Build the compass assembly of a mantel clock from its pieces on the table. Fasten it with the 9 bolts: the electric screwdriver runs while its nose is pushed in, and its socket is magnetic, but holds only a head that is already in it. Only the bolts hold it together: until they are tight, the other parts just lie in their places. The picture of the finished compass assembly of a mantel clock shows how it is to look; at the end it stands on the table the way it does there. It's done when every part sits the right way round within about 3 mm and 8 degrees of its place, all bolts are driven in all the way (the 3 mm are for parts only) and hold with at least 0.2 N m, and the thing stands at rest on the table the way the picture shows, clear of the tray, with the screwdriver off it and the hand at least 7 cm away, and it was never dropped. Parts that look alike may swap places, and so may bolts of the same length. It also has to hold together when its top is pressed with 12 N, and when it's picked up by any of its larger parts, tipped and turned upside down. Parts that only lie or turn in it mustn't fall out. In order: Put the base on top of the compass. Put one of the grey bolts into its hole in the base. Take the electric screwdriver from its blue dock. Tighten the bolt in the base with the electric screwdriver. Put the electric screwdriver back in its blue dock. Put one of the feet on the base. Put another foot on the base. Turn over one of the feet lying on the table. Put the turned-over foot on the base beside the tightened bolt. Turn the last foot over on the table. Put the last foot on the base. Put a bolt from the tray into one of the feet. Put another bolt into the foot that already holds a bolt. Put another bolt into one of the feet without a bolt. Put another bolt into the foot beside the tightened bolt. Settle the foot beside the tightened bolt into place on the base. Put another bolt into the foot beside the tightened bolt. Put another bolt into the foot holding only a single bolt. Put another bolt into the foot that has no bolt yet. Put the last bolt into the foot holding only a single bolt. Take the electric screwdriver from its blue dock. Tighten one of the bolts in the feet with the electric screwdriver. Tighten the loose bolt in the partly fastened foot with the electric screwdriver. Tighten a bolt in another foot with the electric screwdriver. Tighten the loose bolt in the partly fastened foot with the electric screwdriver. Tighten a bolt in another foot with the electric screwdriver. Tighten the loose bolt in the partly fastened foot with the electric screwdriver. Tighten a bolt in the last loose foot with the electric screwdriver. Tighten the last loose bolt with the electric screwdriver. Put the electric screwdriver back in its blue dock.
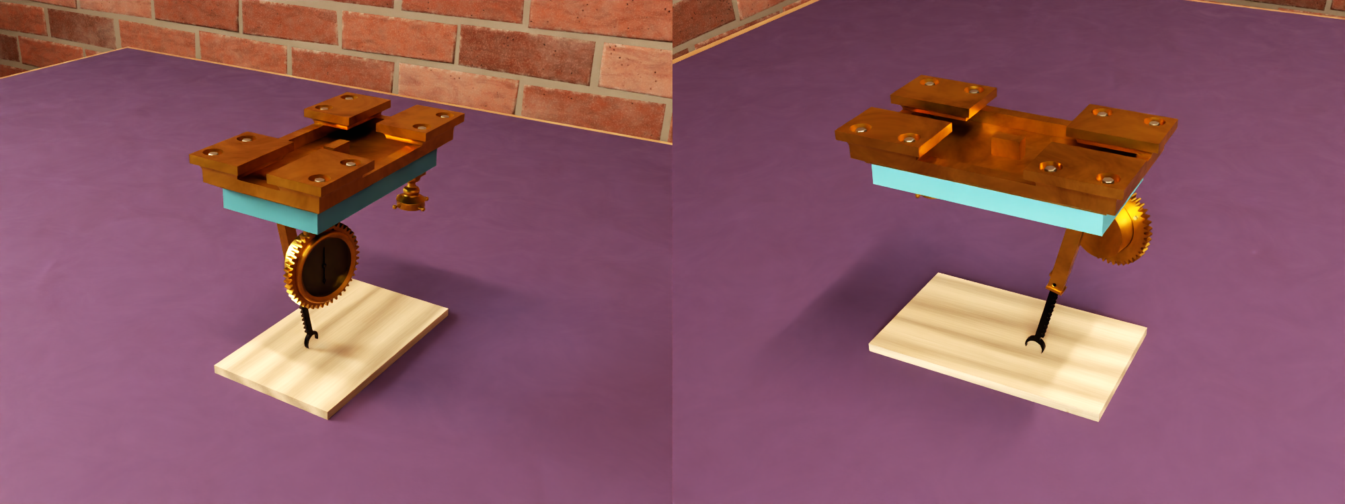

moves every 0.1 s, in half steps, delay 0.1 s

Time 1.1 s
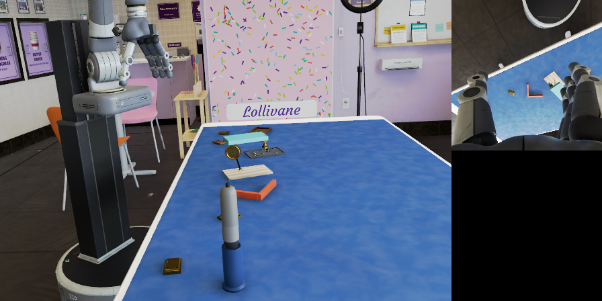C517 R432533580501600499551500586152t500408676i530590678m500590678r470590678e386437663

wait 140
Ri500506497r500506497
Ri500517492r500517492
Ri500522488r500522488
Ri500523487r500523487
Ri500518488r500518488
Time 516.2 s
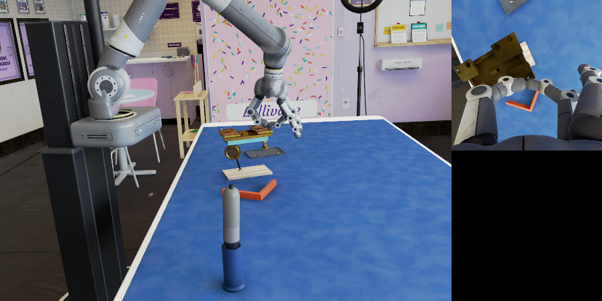C517 R530584593489598516596515475000t500487658i530605671m500508660r470606671e457459590

R500508500
hold
hold
hold
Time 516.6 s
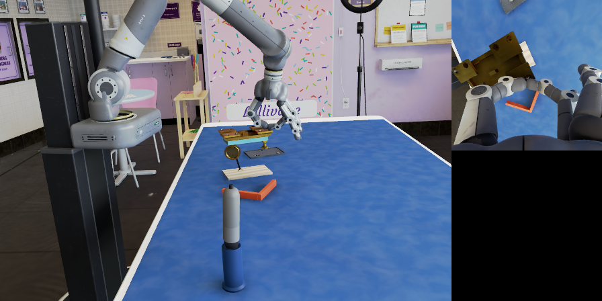C517 R530585593489598516596515475000t500487658i530605671m500508660r470606671e457461590

hold
hold
hold
hold
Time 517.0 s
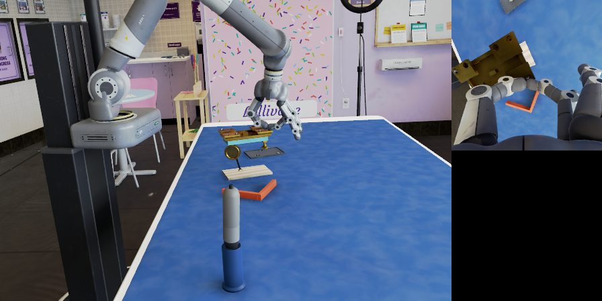C517 R530585593489598516596515475000t500487658i530605671m500508660r470606671e457461590

hold
hold
hold
hold
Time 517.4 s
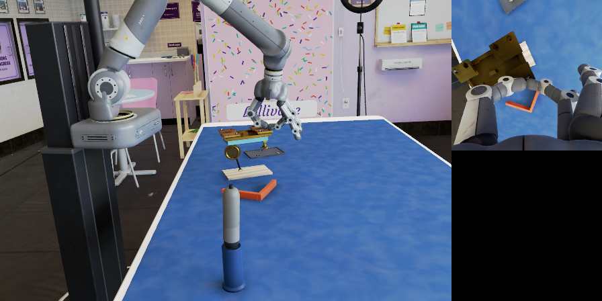C517 R530585593489598516596515475000t500487658i530605671m500508660r470606671e457461590

hold
hold
Ri500505498m500499499r500504497
Rt500501500i500512493m500501500r500511492
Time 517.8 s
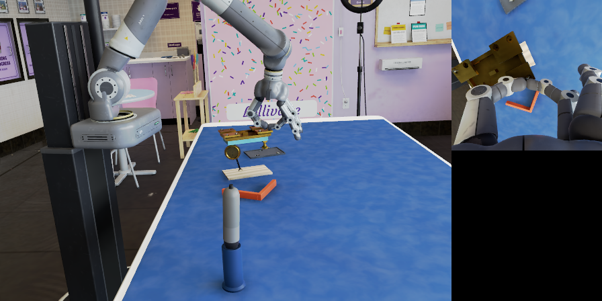C517 R530585593489598516596515475000t500487658i530605671m500508660r470606671e457461590

Rt500496500i500515490m500505500r500514490
Rt500495500m500506500
Rt500496500i500507494r500507495
Ri500505496r500505496
